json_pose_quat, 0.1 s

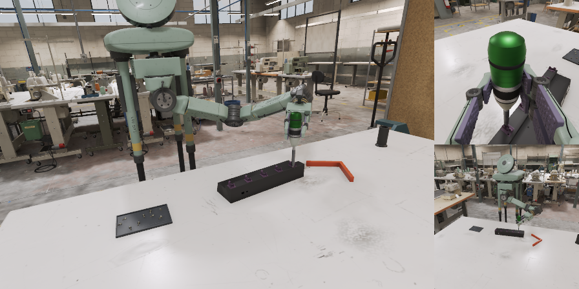R 739 326 181, 67 -67 -33, -70 -71 1, 37. Base. Camera 1355 -198 429, -87 35 -34, 39 92 -6
{"arm": {"position": [0.739, 0.326, 0.181], "rotation": [0.223, 0.754, -0.309, 0.535], "gripper": 0.037}, "base": [0.000, 0.000, 0.000]}

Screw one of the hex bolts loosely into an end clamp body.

{"arm": {"position": [0.738, 0.325, 0.182], "rotation": [0.221, 0.754, -0.311, 0.536], "gripper": 0.020}}
